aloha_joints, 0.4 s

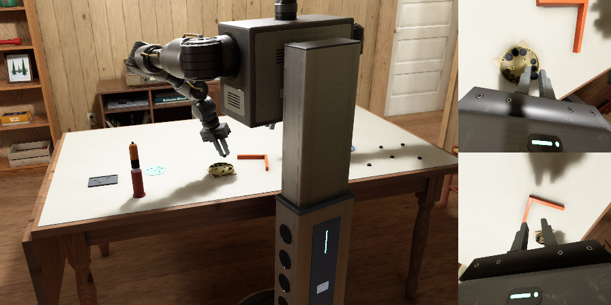R joints 87 42 -112 121 -55 -13 74, 429 -208 919, 5 24 -97, -100 2 -4, 26. L joints 85 10 -125 100 -36 -4 -54, 423 17 849, -10 -33 -94, -75 -60 29, 17. Torso joints 818. Base. Camera -957 743 1509, 81 -44 -39, -49 -87 -3
[1.486, 0.177, -2.188, 1.747, -0.621, -0.063, -0.945, 0.16, 1.526, 0.732, -1.959, 2.105, -0.962, -0.221, 1.290, 0.24, 0.818, 0.000, 0.000, 0.000]

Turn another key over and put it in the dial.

[1.464, 0.020, -2.222, 1.732, -0.912, -0.199, -0.959, 0.10, 1.602, 0.552, -2.015, 2.074, -1.170, -0.177, 1.395, 0.24, 0.814, 0.000, 0.000, 0.000]
